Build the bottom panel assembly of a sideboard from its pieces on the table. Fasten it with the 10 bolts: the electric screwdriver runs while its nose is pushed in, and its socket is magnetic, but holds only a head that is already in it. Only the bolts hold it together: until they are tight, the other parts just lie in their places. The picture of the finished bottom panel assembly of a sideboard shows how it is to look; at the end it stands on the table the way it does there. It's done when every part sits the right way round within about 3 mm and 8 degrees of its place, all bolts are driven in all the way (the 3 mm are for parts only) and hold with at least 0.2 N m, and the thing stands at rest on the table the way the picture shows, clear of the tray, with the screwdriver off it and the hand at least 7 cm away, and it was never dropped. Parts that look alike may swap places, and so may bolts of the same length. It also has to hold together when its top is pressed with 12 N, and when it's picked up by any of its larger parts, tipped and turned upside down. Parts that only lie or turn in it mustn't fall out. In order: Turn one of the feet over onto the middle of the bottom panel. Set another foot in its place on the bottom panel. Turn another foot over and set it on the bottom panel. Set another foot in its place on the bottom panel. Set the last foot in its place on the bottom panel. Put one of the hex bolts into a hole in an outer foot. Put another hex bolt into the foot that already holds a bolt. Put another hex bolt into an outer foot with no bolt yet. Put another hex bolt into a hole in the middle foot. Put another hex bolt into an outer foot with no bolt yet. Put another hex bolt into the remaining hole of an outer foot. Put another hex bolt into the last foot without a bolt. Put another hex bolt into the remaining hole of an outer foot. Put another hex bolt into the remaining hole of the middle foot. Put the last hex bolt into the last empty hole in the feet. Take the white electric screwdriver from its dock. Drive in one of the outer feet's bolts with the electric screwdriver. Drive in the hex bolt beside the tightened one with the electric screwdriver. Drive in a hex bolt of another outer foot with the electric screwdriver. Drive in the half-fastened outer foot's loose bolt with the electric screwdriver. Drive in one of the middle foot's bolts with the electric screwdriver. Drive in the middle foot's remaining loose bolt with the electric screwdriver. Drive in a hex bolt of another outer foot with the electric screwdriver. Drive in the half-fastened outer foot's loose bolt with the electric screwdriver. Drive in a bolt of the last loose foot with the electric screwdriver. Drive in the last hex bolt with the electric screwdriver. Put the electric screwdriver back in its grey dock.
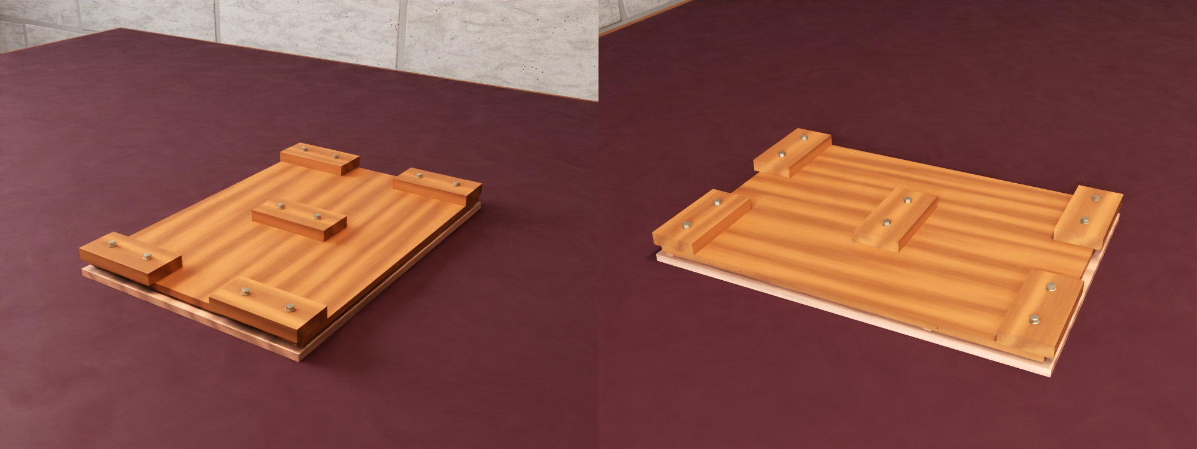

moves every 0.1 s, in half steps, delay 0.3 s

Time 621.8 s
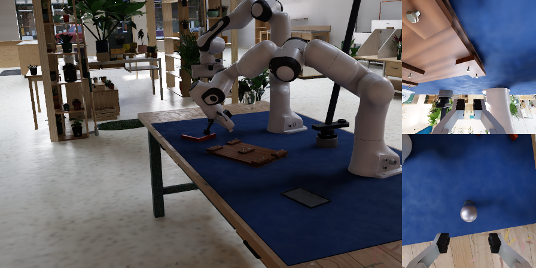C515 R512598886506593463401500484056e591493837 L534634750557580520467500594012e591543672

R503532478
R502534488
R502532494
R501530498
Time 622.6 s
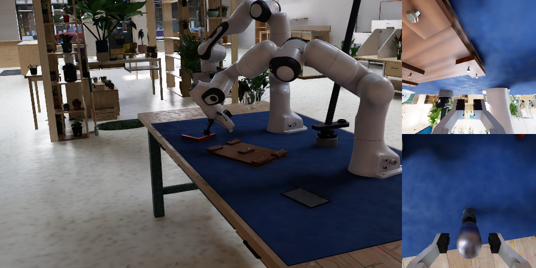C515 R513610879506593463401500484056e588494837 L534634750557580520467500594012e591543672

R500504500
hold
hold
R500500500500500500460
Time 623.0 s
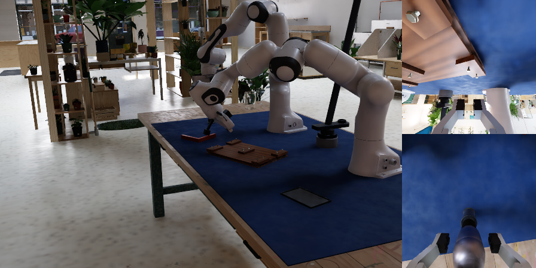C515 R513614879506593463401500484056e585495837 L534634750557580520467500594012e591543672

R500500500500500500460
R500500500500500500460
R500500500500500500460
R500500500500500500462
hold
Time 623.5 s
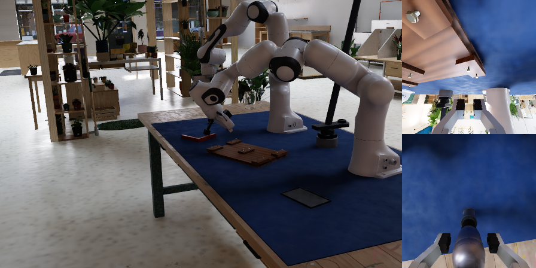C515 R513614879506593463401500484045e585495837 L534634750557580520467500594012e591543672

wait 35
R500498500 L501500498497500501500
R500494500 L503498497493498502500
R500488500 L508496494487496502503
R500476500 L515494486476494503500
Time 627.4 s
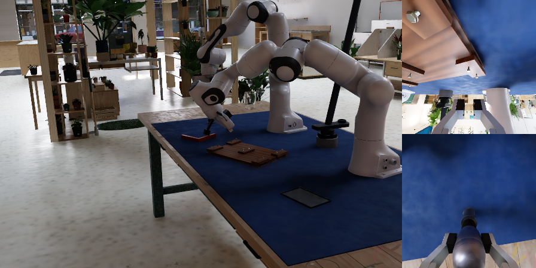C515 R513614879506593463401500484034e585495837 L534635750557580519467500594012e591543672

R500466500 L521492479465490506497
R499456502 L529492476454488506500
R500452500 L532492470446486510493
R499446502 L538494468443486515500
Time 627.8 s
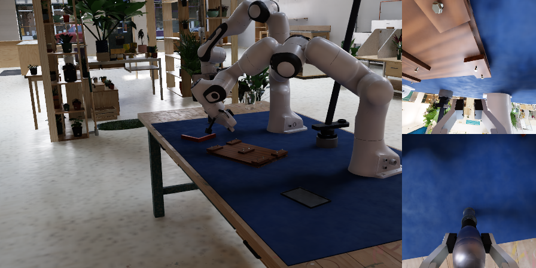C515 R514611879506593463401500484034e587494837 L537634748555583511464512592015e593541673

R499442502 L538496466443486522500
R498436499 L538502466443488526500
R498434493500496500500 L539504464446492531500
R492432485500490500500 L543506463449494534500e546466540
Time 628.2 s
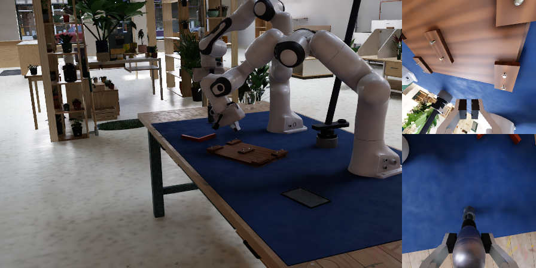C515 R514601879505593463401500485034e594492837 L544633741548586484452542577006e598533679

R488434471500484500500 L543508463452496539494
R486442451500476500500 L546510462454500544500
R481454433500468500500 L546510460461504549500
R479468416501460498500 L548510461467508552500
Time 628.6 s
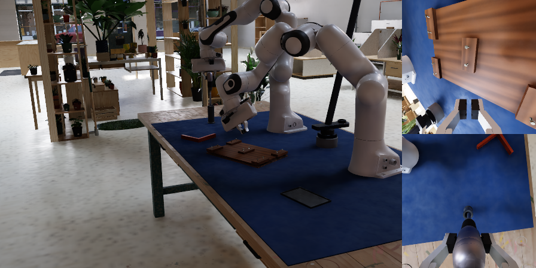C515 R513587877507593464402500480034e601491836 L552634734532583454435554553006e607526686

R480478405501458498500 L548514461474512555500
R481486402500458500500 L551520459482516555500
R485496401500460500500 L551524458489518553500
R488504398500462500500 L550528461496520547500
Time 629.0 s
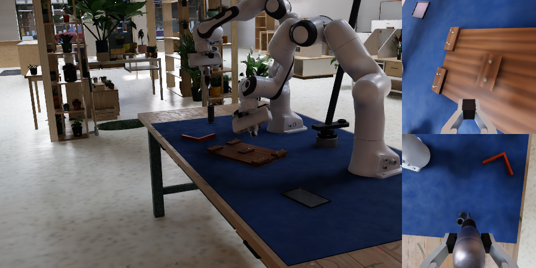C515 R509578862516593467410500457034e605491834 L562636725502573432418540541000e617518692

R495508398498464499500 L544532468500520540500
R499508397498464499500 L533532475501516530500
R503510398500466500500 L522532484502510520500
R507512397499466502500 L511526491501506509500
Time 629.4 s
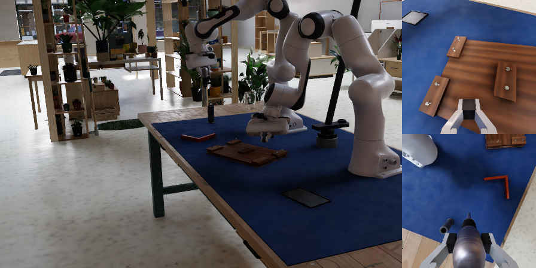C515 R506578841525593474426501432034e605491832 L572641717467563430414511550000e627512694

R513512399499468502500 L506522495
R518510399500468500500 L503514499
R526508399498468499500 L500510500
R532508401498468499500 L500508500
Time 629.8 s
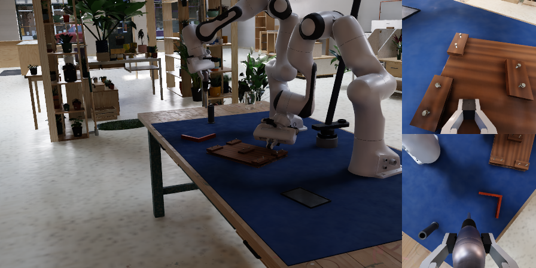C515 R508581819531593480446500416034e604491830 L576647714454558433417500556000e628513696

R535508404500468500500 L500506500
R540512406500466500500 L500504500
R547514410498466499500 L500504500
R551514413498466499500 L500504500
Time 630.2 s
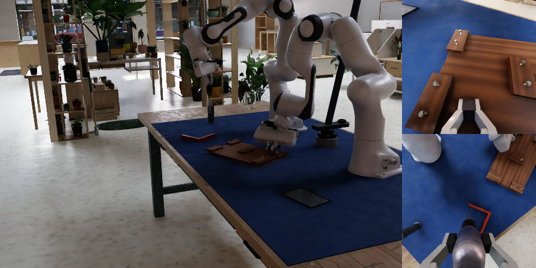C515 R513583798535593488467500405034e604491828 L576649713454558433417500556000e627514697

R553520418500466500500 L500506500
R558528422500466500500 L501508498
R560536429499466497500 L501508498500500500500
R560540435499466497500
